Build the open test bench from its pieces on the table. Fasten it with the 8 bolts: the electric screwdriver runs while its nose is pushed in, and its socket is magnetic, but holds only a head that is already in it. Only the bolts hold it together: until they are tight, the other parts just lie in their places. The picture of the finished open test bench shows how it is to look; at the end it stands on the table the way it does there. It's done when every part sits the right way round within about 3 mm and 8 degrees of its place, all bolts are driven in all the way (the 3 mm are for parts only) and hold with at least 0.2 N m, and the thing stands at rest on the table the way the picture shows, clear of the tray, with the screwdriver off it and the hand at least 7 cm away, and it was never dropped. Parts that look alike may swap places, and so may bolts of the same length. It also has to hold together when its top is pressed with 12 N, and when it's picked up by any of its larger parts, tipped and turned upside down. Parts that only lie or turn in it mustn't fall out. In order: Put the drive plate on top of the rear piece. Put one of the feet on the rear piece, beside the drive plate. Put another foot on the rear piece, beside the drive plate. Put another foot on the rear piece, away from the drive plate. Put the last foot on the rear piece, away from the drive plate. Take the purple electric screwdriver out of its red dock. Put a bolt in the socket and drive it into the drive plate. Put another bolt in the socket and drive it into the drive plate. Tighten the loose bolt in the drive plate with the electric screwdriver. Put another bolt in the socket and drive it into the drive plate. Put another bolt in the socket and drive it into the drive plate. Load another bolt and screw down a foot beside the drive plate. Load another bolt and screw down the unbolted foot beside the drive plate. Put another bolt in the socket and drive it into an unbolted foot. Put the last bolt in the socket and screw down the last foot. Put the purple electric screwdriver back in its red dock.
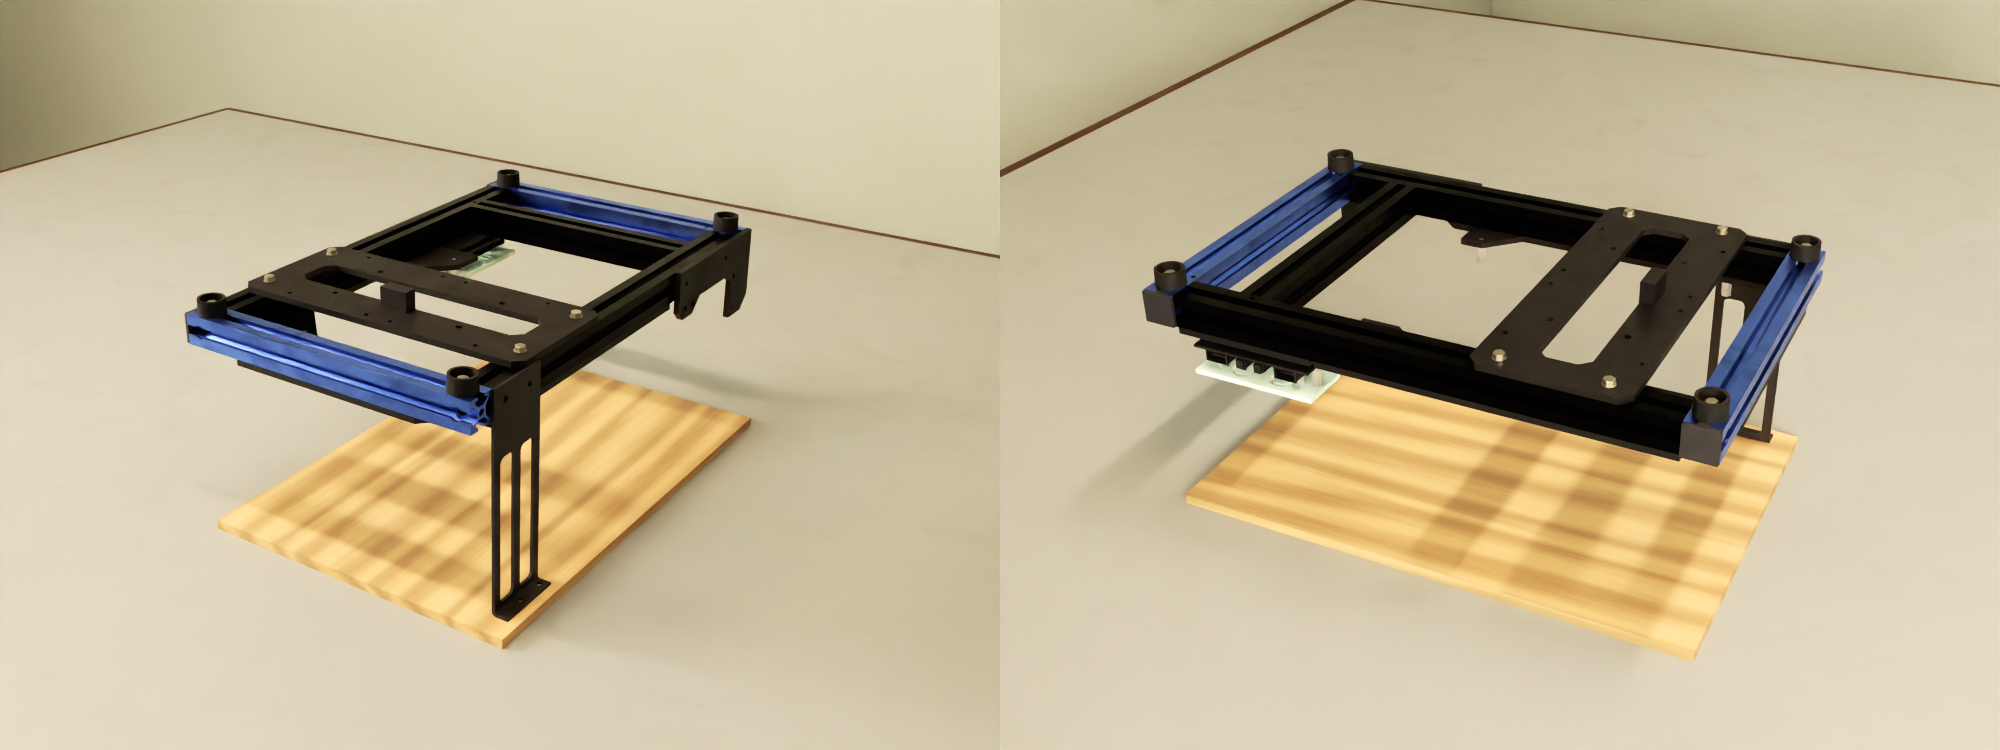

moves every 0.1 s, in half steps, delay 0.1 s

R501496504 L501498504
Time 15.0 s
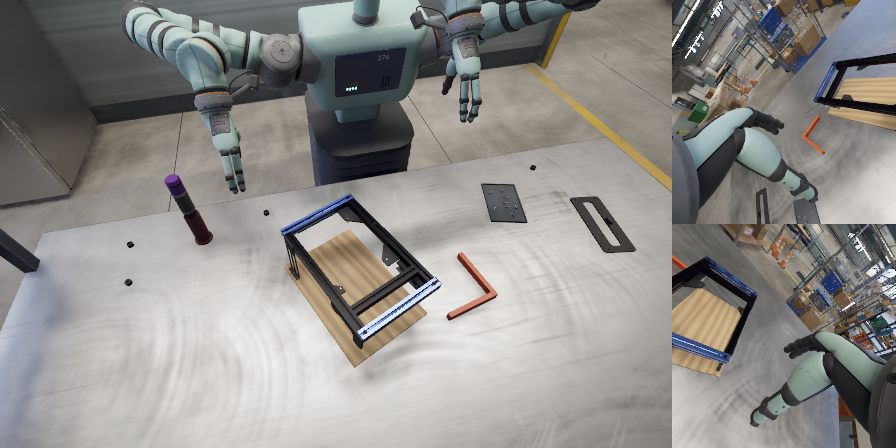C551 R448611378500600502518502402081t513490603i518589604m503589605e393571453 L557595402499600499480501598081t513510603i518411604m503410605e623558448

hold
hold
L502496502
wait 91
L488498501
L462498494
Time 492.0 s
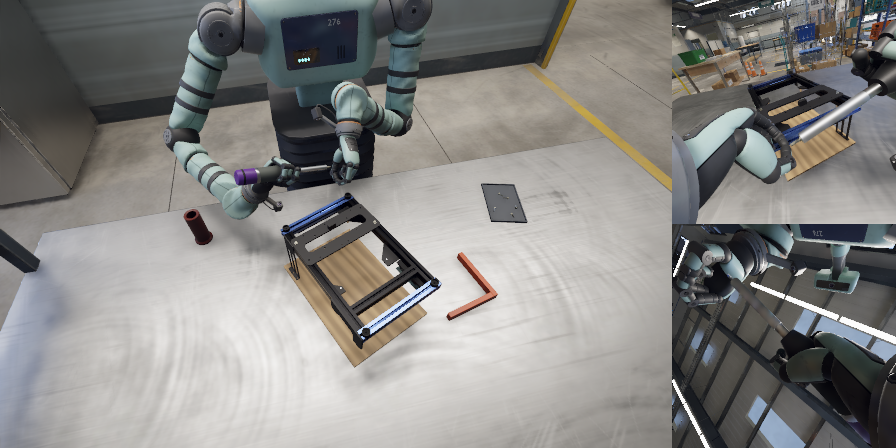C551 R473624380570470435520420557000t531555586i516528562m504527561e389642447 L495647401454582467447505585000t515465590i516456591m506463556e544656479

Rm500512486
hold
hold
Rm501512486
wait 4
R500494502 L511498504500502500500t500500499i500501500m500500501e518500496
R498494500 L524500507502506498500t500504500i500497500m500500502e545496490
R497492497499500504500e500500500 L545504508503514495500t500507501i499493501m500500504e579492486
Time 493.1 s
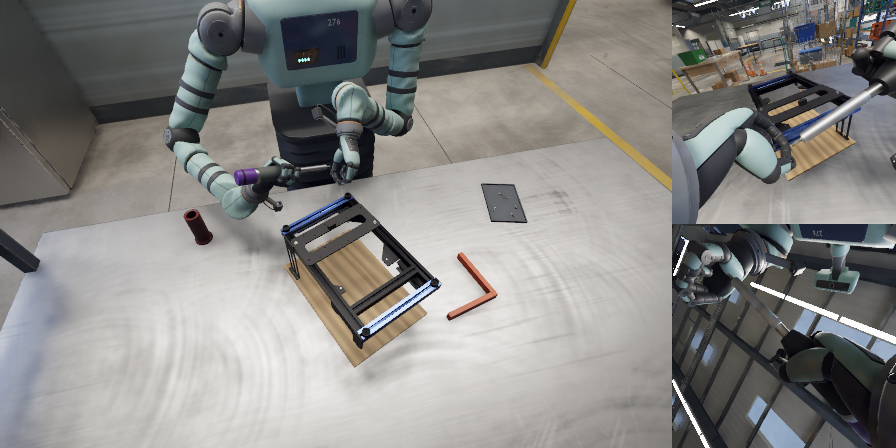C551 R473624380570470435520420557000t531555586i516528562m505527561e389642447 L496647402454582467448505585000t515465590i516456591m506463556e545656479

R498486492 L568506511503520495500t500508501i499492501m499500504e598488499
R499482488495500507500m499512485 L585506516505524493500t500505501m499500504
R500476484492500512500 L592506516505526493500m500500502e612472522
R503470477490500519500 L594508516504526491500
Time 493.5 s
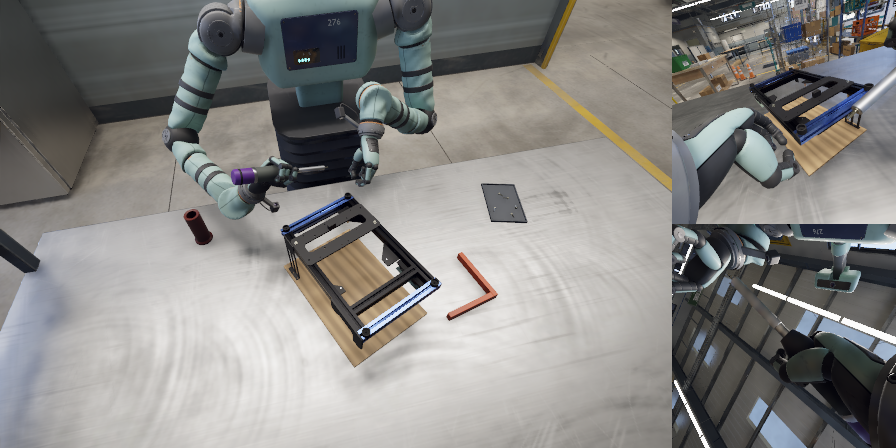C551 R472622378571471435522422559000t531555586i516528562m505527561e388641446 L510649404454585476460505592004t515473590i515448592m505464561e565654479

R508466472487500523500 L596508515504526491500m500500501
R513466468485498526500 L595508514504528491500
R517466465484498528500t498504497 L593508514502528491500
R518468463482498531500 L593510514502526491500
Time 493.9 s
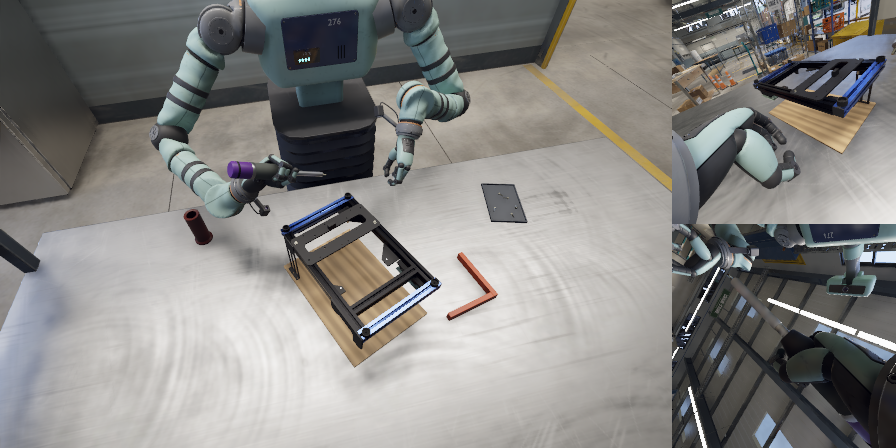C551 R474616371575476439533433566000t531555586i516528562m504527561e386633436 L531651407456589488480504598005t515473591i515447592m505464562e589643486

R518472461483500533500 L593512514502526489500
R518474461483500533500m501512486 L595514514502526489500
R518480463482498531500 L594514516500526490500e546442539
R518484463481498533500 L592514516500528490500
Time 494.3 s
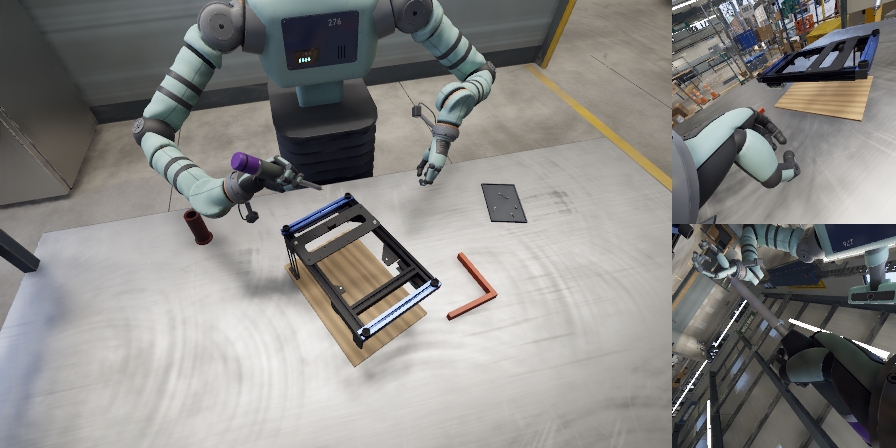C551 R478610362580486442546452575000t531555585i516528562m504527561e385621424 L552654410461592497501503600005t515473591i515447592m505464563e606629496

R518484463481500533500 L592516516500528490500e527454527
R518488463483500533500 L594518518500526490500
R516494464483498533500t498503499 L592518518500526490500
R516498464483498533500 L590520519498528490500e506486509
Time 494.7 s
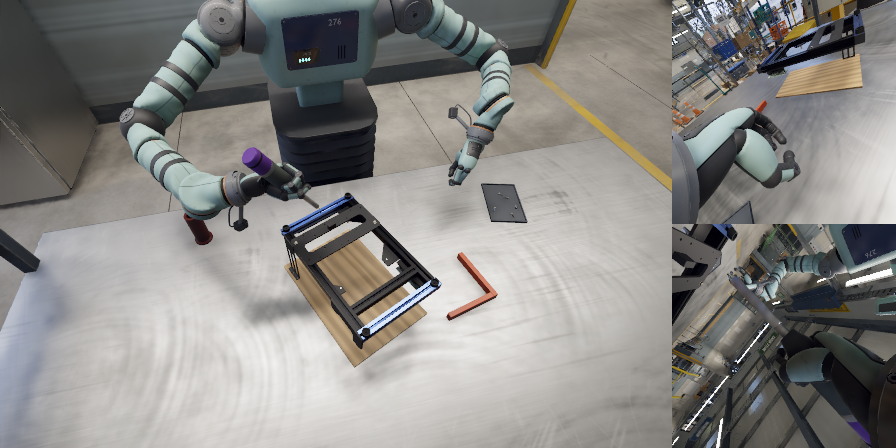C551 R482607355583495444553472580000t531555585i516528562m505527561e388609414 L571658413467594503519503598005t515473591i515447592m505464563e612618504

R518500463483500533500 L590524517498528490500
R517504465482500531500 L589526515498526490500
R515508466484500530500m499512485 L587528515497526488500
R514512470485500526500 L585532514495526489500
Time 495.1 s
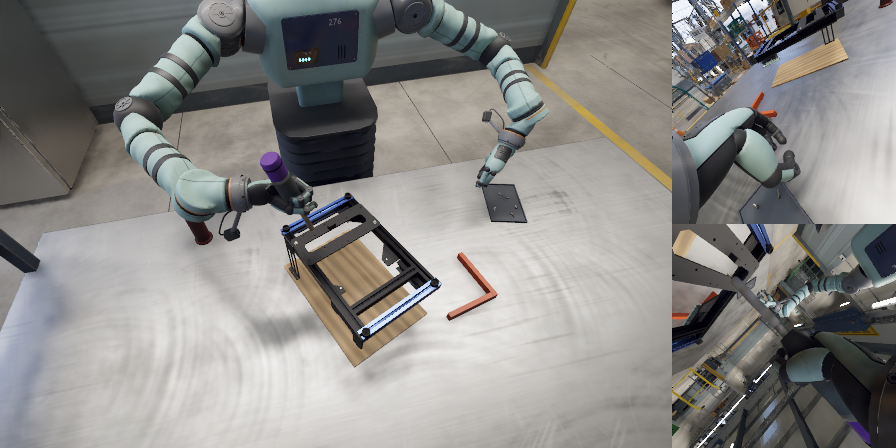C551 R487608345583507445555499583000t531555585i516528562m505527561e394599406 L594664417475597508541503591005t515473591i515447592m505464563e613616505

R512514479488500521500 L583536514496524491500
R509514486493500516500 L575542514498522490500
R504512491496500511500 L562548513498520490500
R501510496497500507500 L545544510498514492500
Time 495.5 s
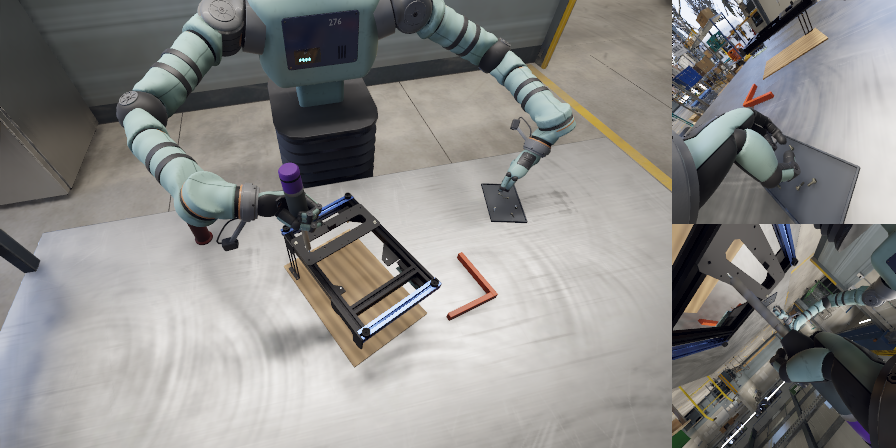C551 R490612339582515444554515583000t531555585i516528562m504527561e399595402 L613673419483598509557503582005t515473591i515447592m505464563e612618500

R500506500 L528534508499508496500
R498500502500500502500 L513518505499506496500
L503504503
Rm501512485
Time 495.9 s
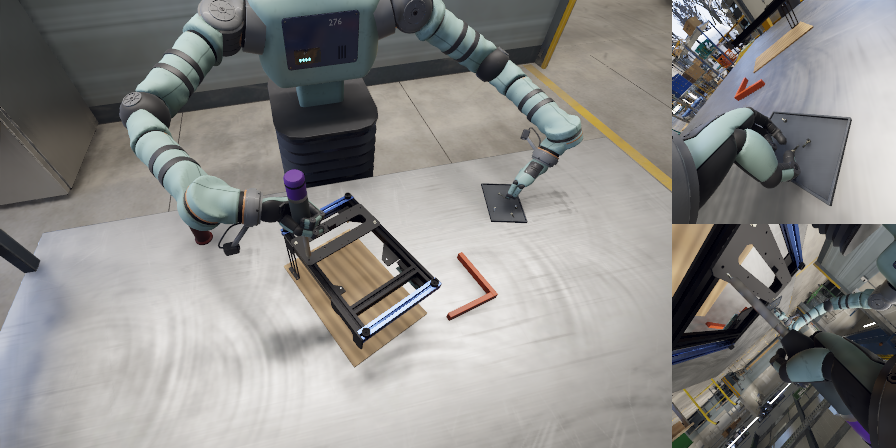C551 R491614338581517444553518583000t531555585i516528562m504527561e401595402 L621681420486599509564502577005t515473591i515447592m505464563e610622495

hold
hold
hold
Rt497504498
hold
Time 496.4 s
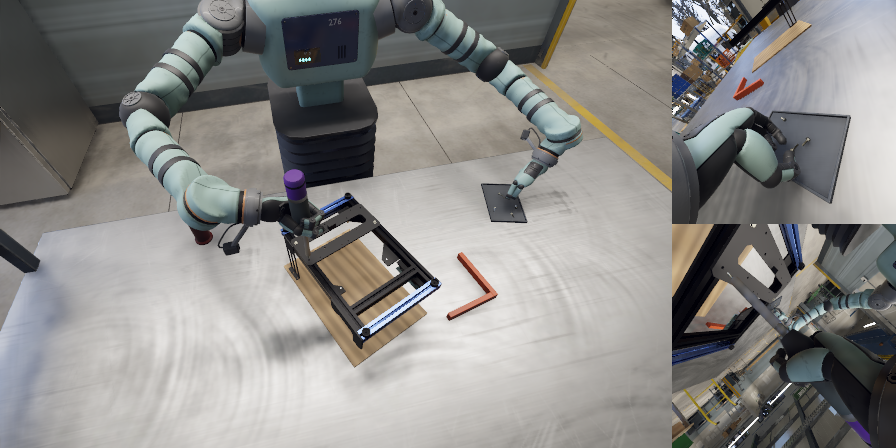C551 R491614338581517444553518583000t531555585i516528562m505527561e401595402 L621681420487599509564501577005t515473591i515447592m505464563e610622495

hold
Rm500512485
hold
hold
Ri501509484m499512485
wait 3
Ri502509484
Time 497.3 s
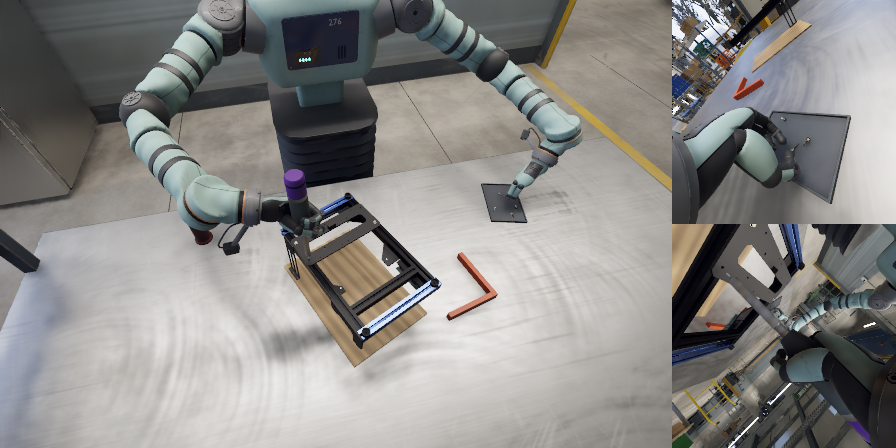C551 R491614338581517444553518583000t530555586i516528562m504527561e401595402 L621681420487599509564501577005t515473591i515447592m505464563e610621495

hold
hold
Rm501512485
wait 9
Rt498504498
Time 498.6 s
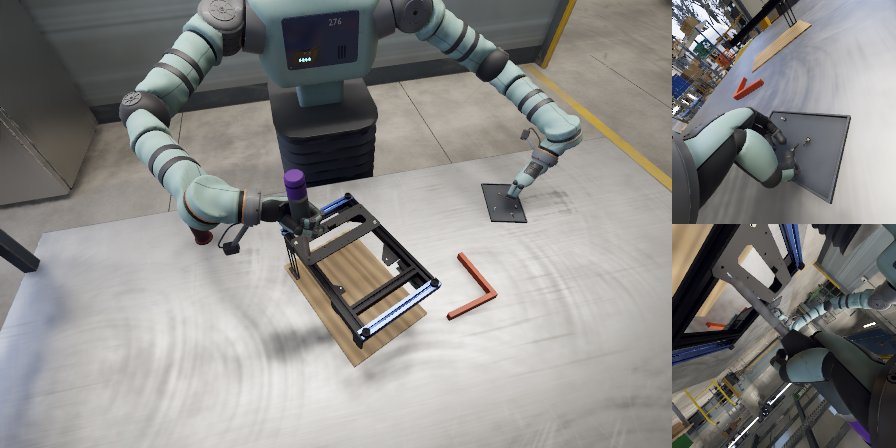C551 R491614338581517444553518583000t530555586i516528562m505527561e401595402 L621681420487599509564501577005t515473591i515447592m505464563e610622495

hold
Ri503509484
hold
hold
Rt498504497i502509484
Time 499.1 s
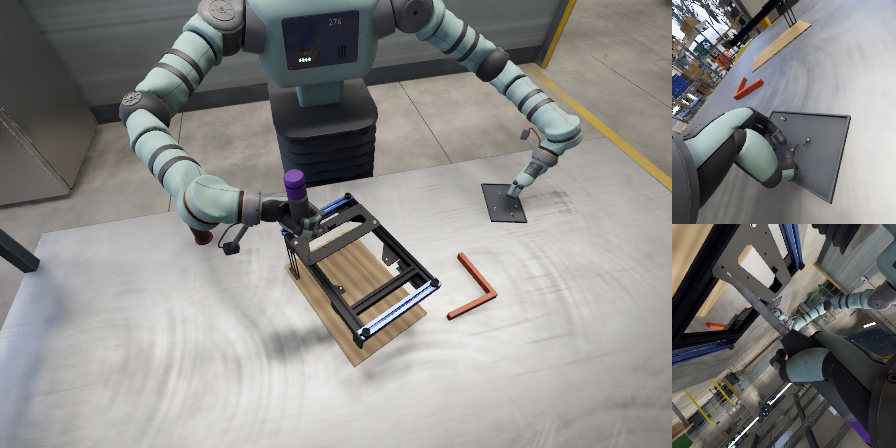C551 R491614338581517444553518583000t531555586i517528562m505527561e401595402 L621681420487599509564501577005t515473591i515447592m505464563e610622495

Rm499512485
hold
hold
hold
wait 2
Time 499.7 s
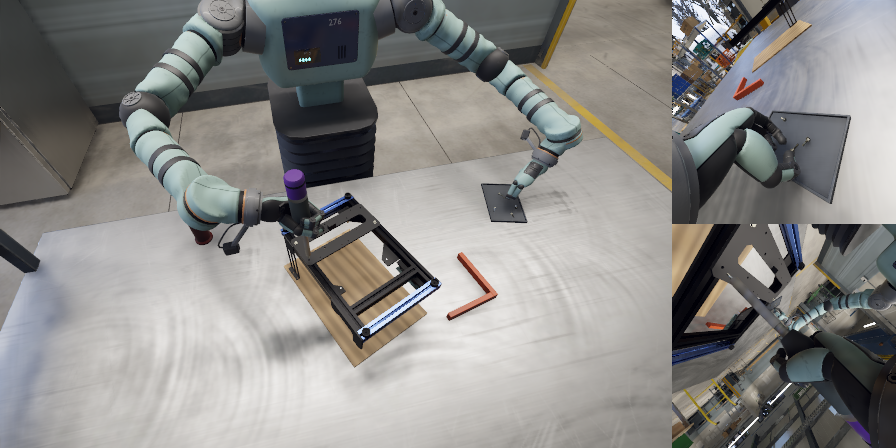C551 R491614338581517444553518583000t531555585i517528562m504527561e401595402 L621681420487599509564501577005t515473591i515447592m505464563e610621495

R497498505t498503499
R497500505m500512485
R497502505
R497506505
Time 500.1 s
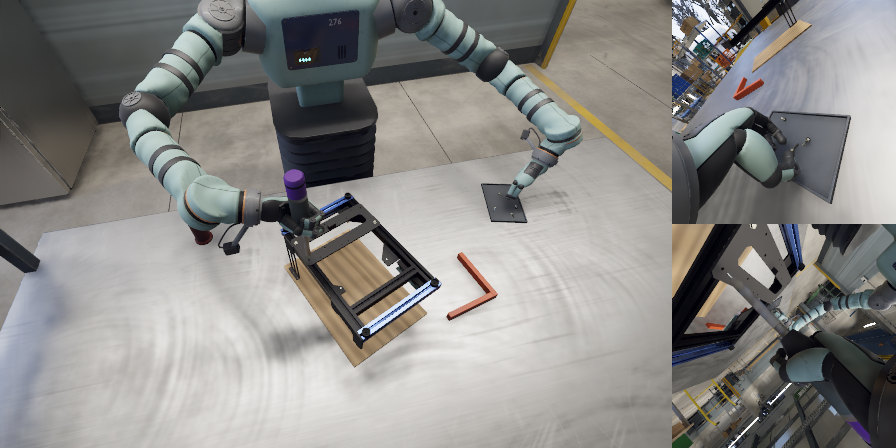C551 R491615338581517444553518583000t531555585i517528562m504527561e401595402 L621681420487599509564501577005t515473591i515447592m505464563e610622495

R497506503
R497502503m501512485
R498500502
R498500502
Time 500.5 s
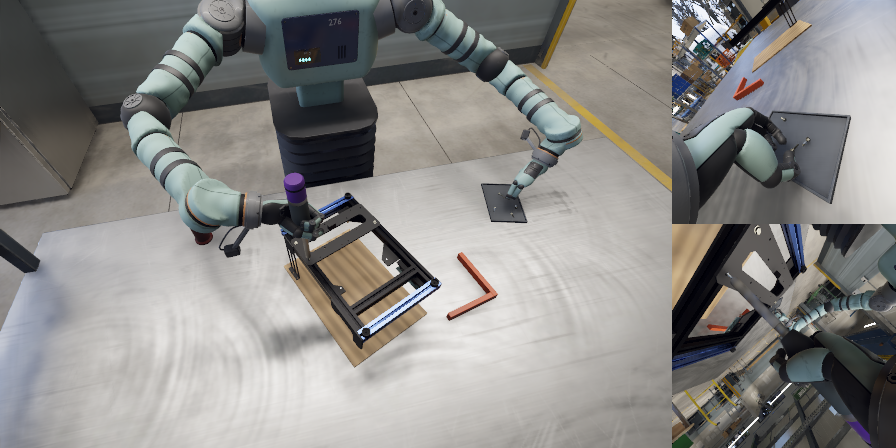C551 R490617339581517444553518583000t531555585i517528562m505527561e401596402 L621681420487599509564501577005t515473591i515447592m505464563e610622495

hold
R498502502 L498498500
hold
Ri501509484
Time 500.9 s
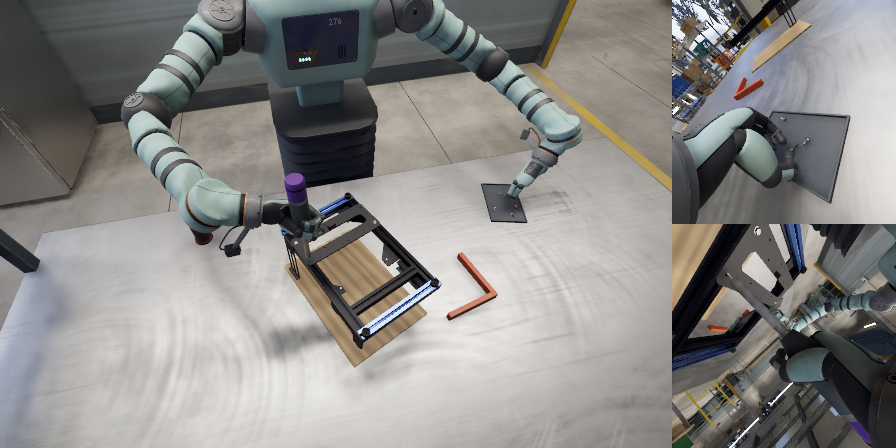C551 R490617339581517444553518583000t531555585i516528562m505527561e401596402 L621681421487599509564501577005t515473591i515447592m505464563e610622495

R497500503
Rm500512486
hold
Ri502509484
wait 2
Rm500512485
Rt498504498
hold
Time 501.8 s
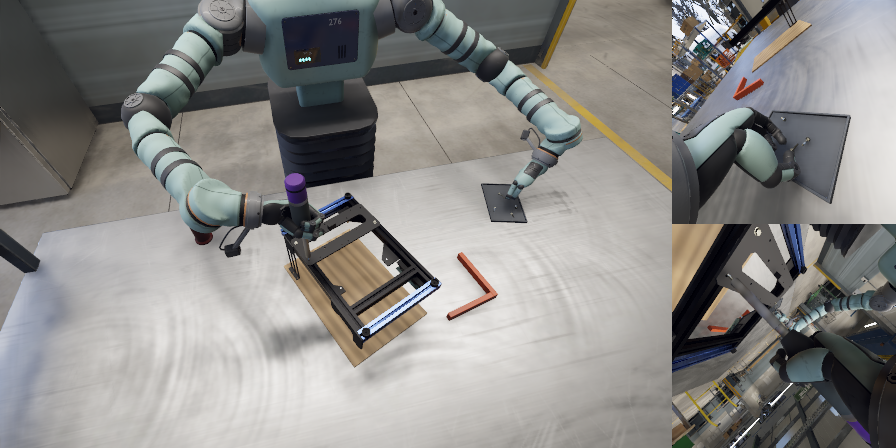C551 R490617339581517444553518583000t531555586i516528562m505527561e401596402 L621682420487599509564501577005t515473591i515447592m505464563e610622495

R497498503
R497494503
R498492500
R498492500
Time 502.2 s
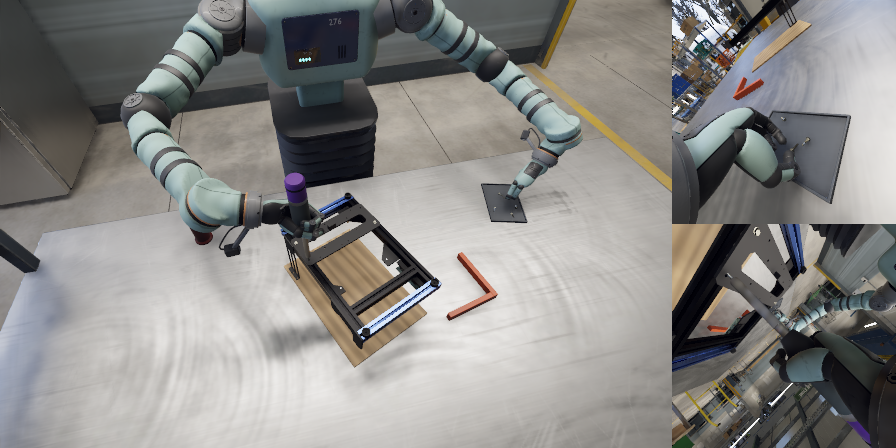C551 R490617339581517444553518583000t531555586i516528562m505527561e401596402 L621682420487599509564501577005t515473591i515447592m505464563e610622495

hold
hold
R498498502
R498500502
R498500502
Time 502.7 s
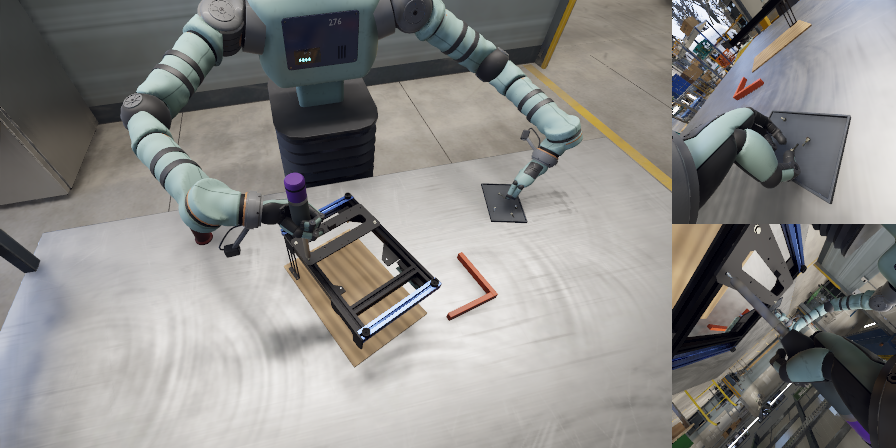C551 R490617338581517444553518583000t531555586i516528562m505527561e401596402 L621681420487599509564501577005t515473591i515447592m505464563e610622495

R498500502
hold
R497498503t498504497
hold
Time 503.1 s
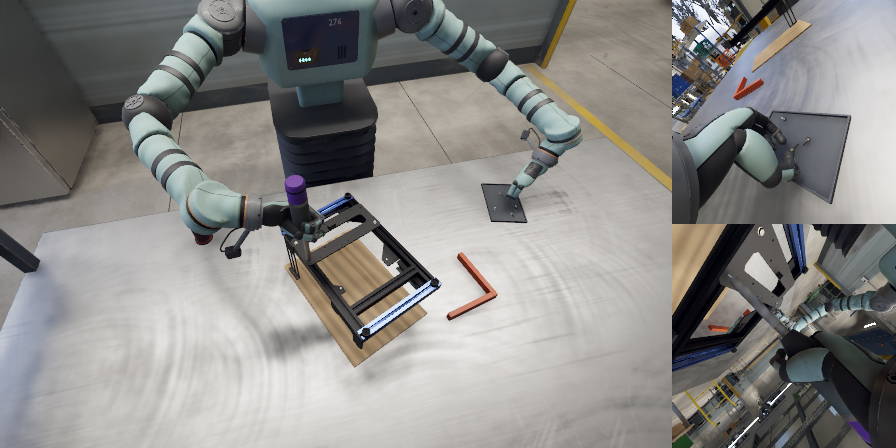C551 R490618338581517444553518583000t531555586i516528562m505527561e401596402 L621681420487599509564501577005t515473591i515447592m505464563e610622495

hold
Rm499512486e506516501
hold
R498496502
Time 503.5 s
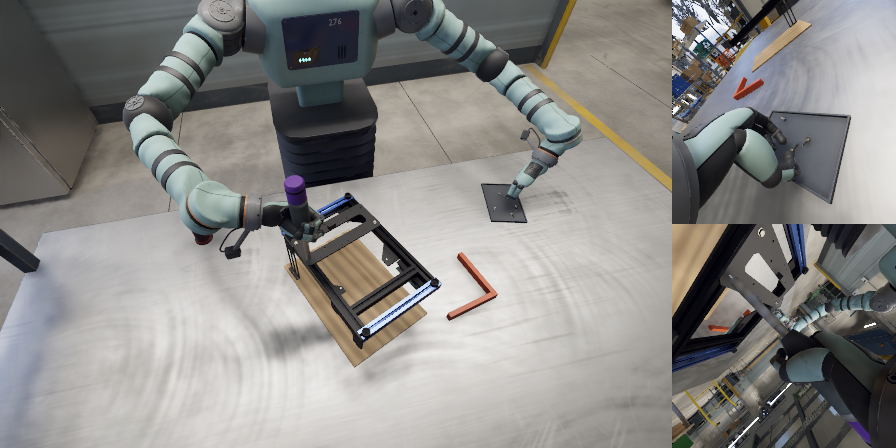C551 R490618338581517444553518583000t531555585i516528562m504527561e401598402 L621681420487599509564501577005t515473591i515447592m505464563e610622495

R498492502
hold
R499494504m500512485
R499496504t498503499
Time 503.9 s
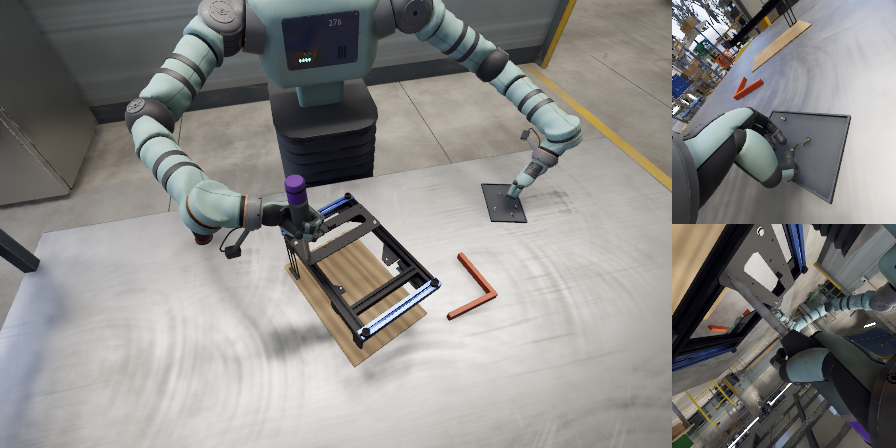C551 R490617338581517444553518583000t531555585i516528562m504527561e401599402 L621681420487599509564501577005t515473591i515447592m505464563e610622495

R499498504m501512485
R498500502
R497500503
hold
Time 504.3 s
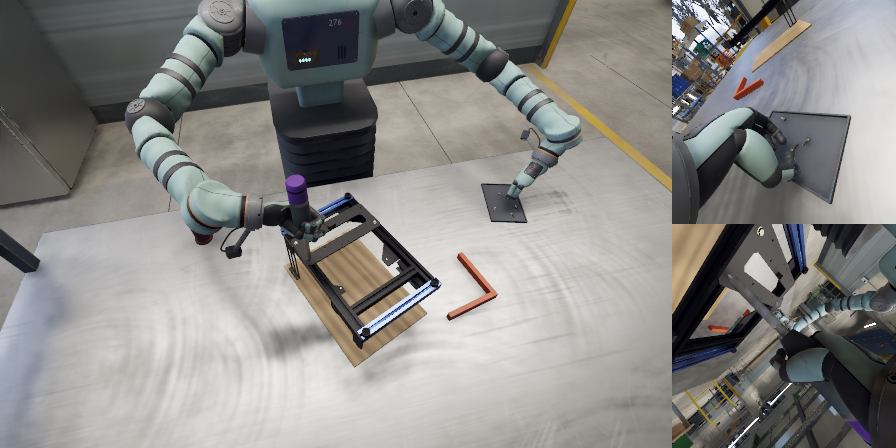C551 R491618338581517444553518583000t531555585i516528562m505527561e401599402 L621681420487599509564501577005t515473591i515447592m505464563e610622495

R498498502
hold
R499498504
hold
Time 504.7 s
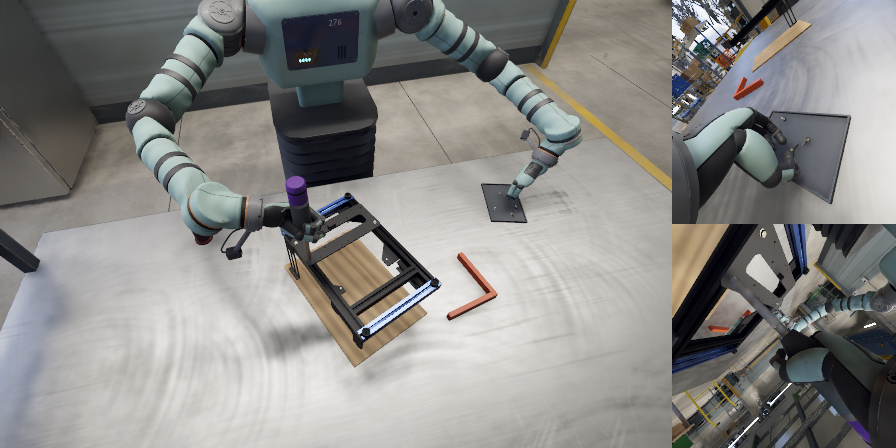C551 R491618338581517444553518583000t531555586i516528562m505527561e402599402 L621681420487599509564501577005t515473591i515447592m505464563e610622495

R497498503
hold
Rt497504498
hold
R498500502
R498502502
R498504502
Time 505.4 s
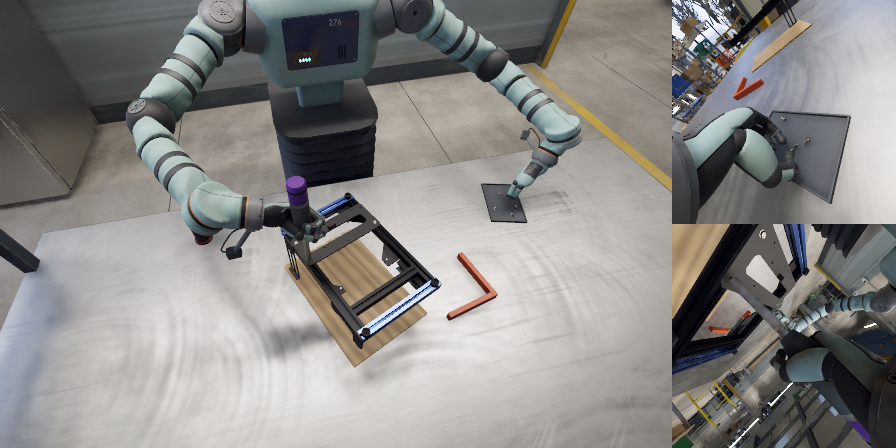C551 R491619338581517444553518583000t530555586i516528562m505527561e402599402 L621681420487599509564501577005t515473591i515447592m505464563e610622495

hold
R498504500
R498504500
Ri503509484m500512485
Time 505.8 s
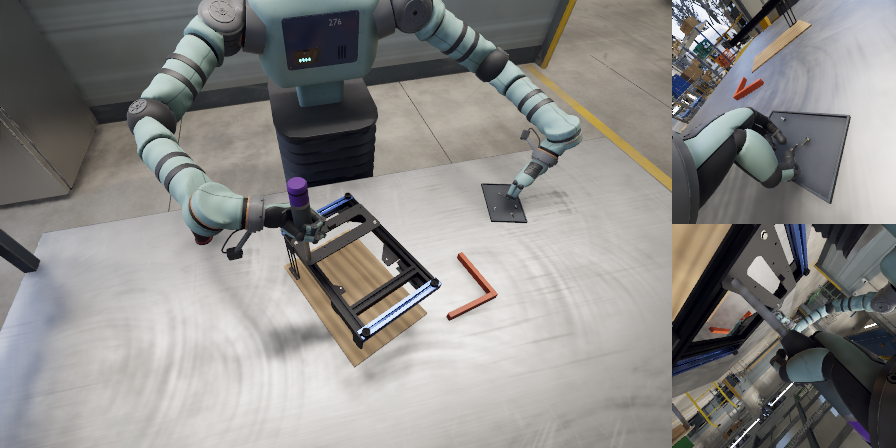C551 R491619338581517444553518583000t530555586i516528562m505527561e402599402 L621681420487599509564501577005t515473591i515447592m505464563e610622495

hold
hold
R497504503
hold
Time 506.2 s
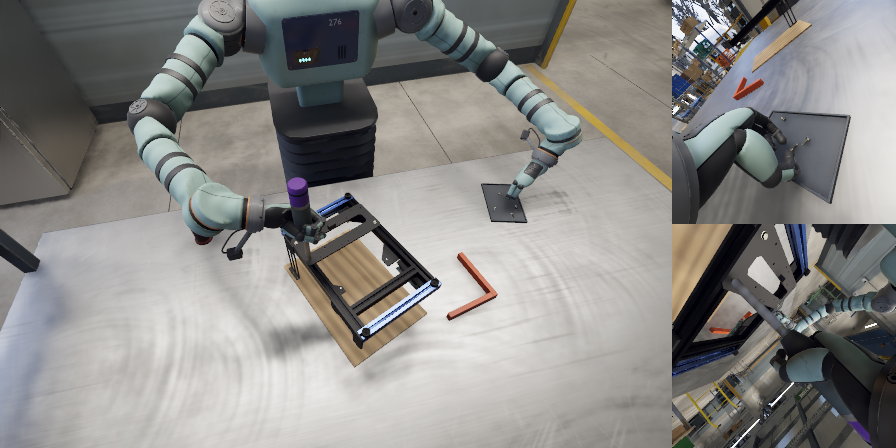C551 R491619338581518444553518583000t530555586i516528562m505527561e402599402 L621682420487599509564501577005t515473591i515447592m505464563e610622495

hold
R498500500t498504497
Ri502509484
hold
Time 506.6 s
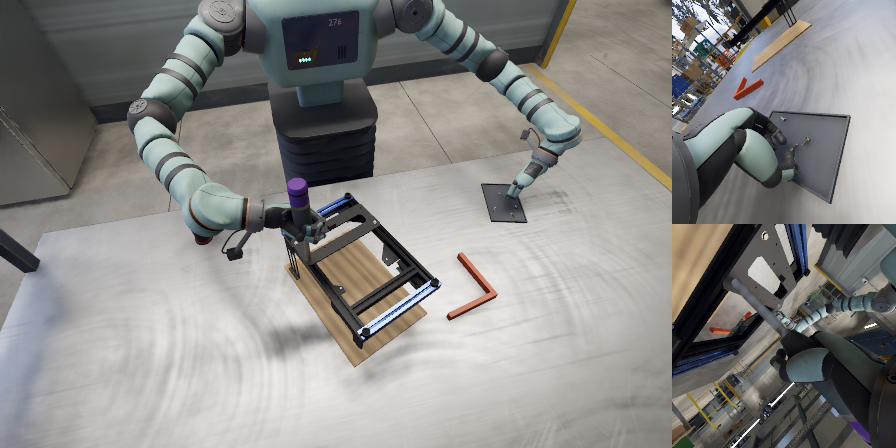C551 R491619338581518444553518583000t531555585i516528562m505527561e402599402 L621681420487599509564501577005t515473591i515447592m505464563e610622495

hold
R497502503
hold
hold
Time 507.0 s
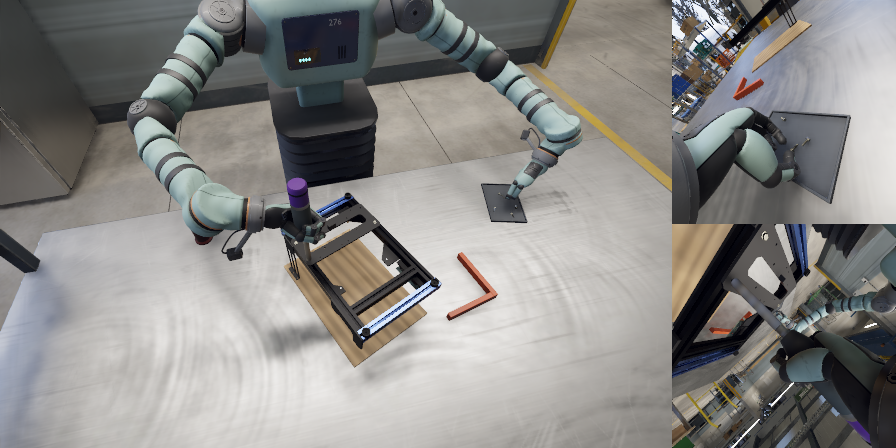C551 R491619338581518444553518583000t531555585i516528562m505527561e402599402 L621681420487599509564501577005t515473591i515447592m505464563e610622495

R498502502t498503499
hold
hold
hold
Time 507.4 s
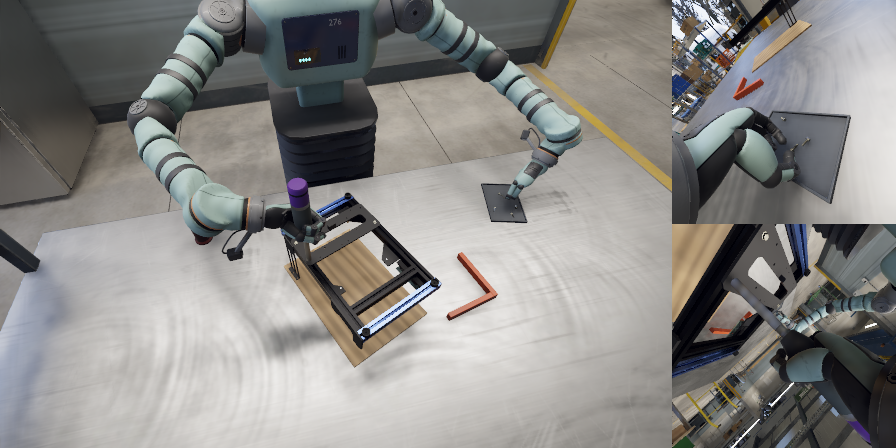C551 R491620338581518444553518583000t531555585i516528562m505527561e402599402 L621681420487599509564501577005t515473591i515447592m505464563e610622495

R497502503t498504498
hold
hold
R498502500e507520505
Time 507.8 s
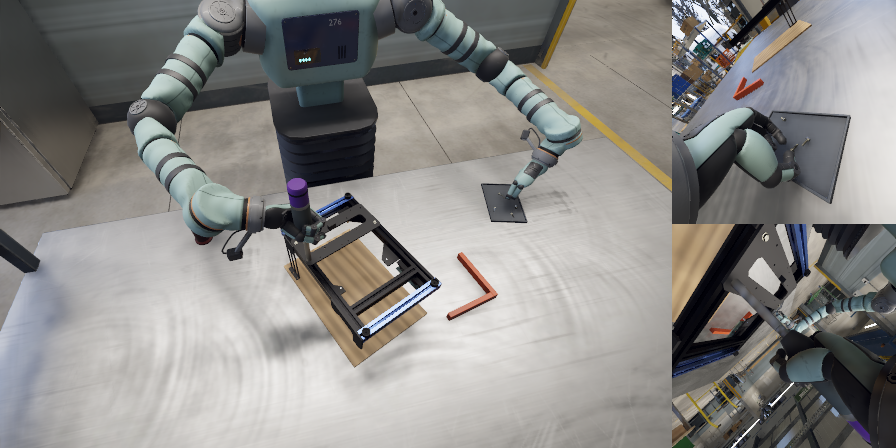C551 R491620338581518444553518583000t531555586i516528562m505527561e402599402 L621681420487599509564501577005t515473591i515447592m505464563e610622495

hold
hold
hold
R498504502m500512486
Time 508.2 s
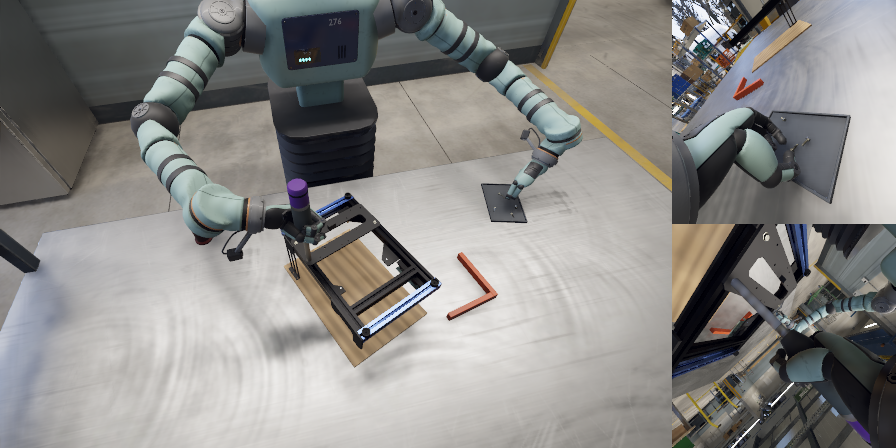C551 R491620338581518444553518583000t531555586i516528562m505527561e403601403 L621681420487599509564501577005t515473591i515447592m505464563e610622495

hold
hold
hold
R497502503
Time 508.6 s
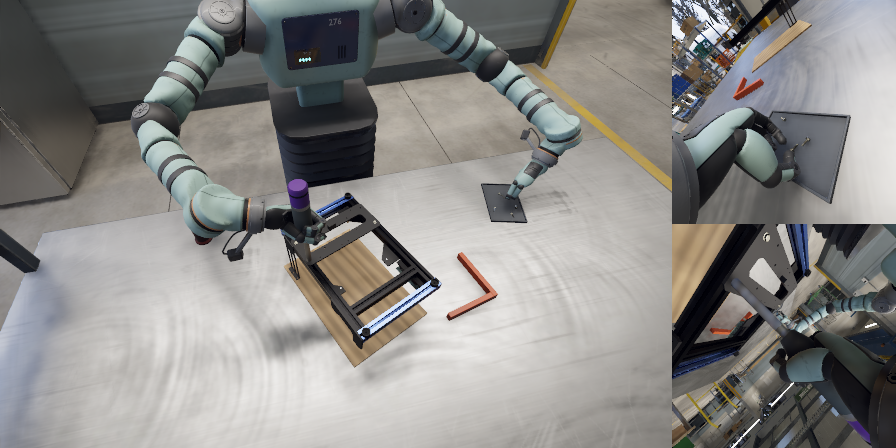C551 R491620338581518444553518583000t531555586i516528562m504527561e403601403 L621681420487599509564501577005t515473591i515447592m505464563e610622495

hold
R497504503
hold
hold
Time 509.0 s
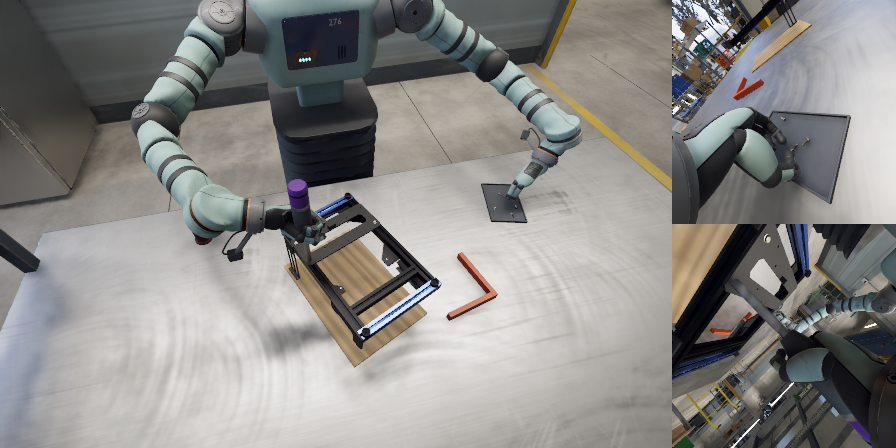C551 R491620338581518445553518583000t531555586i516529562m504528562e403602403 L621681420487599509564501577005t515473591i515447592m505464563e610622495

hold
R498504502
Rm501512485
hold
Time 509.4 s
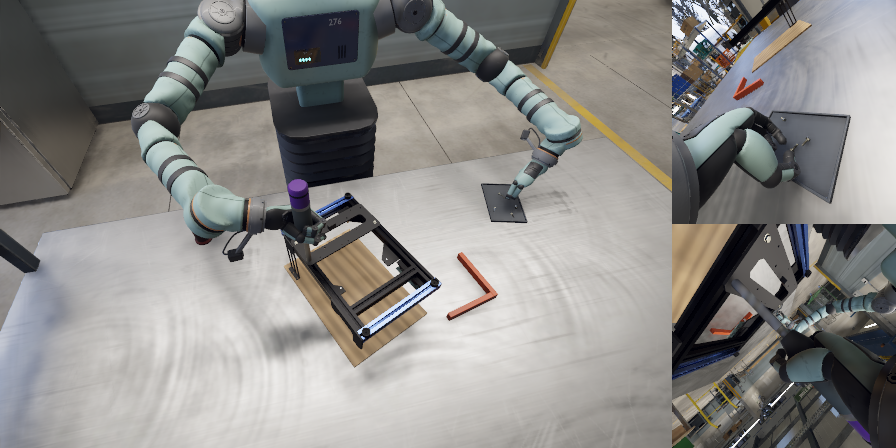C551 R491621338581518445553518583000t531555586i516528562m504528561e403602403 L621681420487599509564501577005t515473591i515447592m505464563e610622495

hold
hold
hold
hold
Rt498505497m500512485
hold
R496502501
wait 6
R498502502
hold
hold
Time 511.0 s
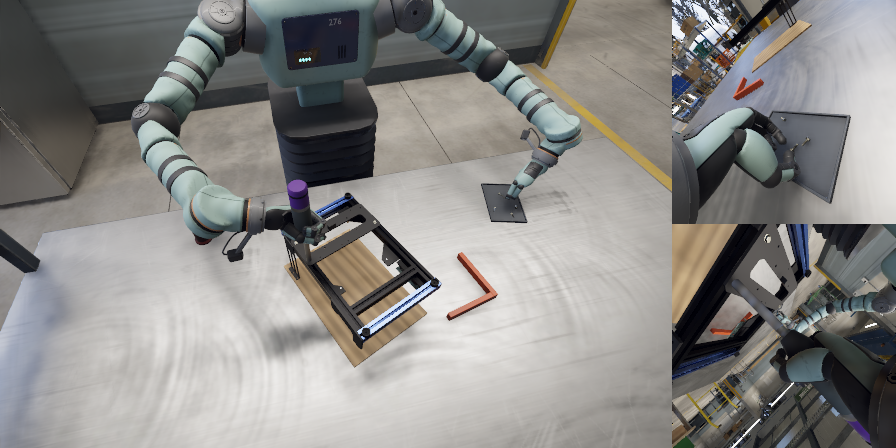C551 R491620338581518444553518583000t531555585i516528562m505527561e403602403 L621681420487599509564501577005t515473591i515447592m505464563e610622495

hold
hold
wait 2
R497504503
hold
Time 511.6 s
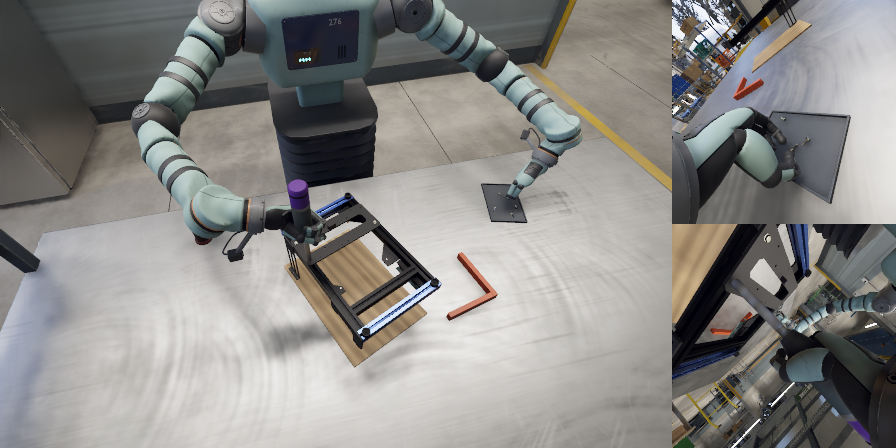C551 R491620338581518444553518583000t531555585i516528562m505527561e403602403 L621681420487599509564501577005t515473591i515447592m505464563e610622495

Rt498504497m500512484
R498502502
R497488503
R495472503t498504498
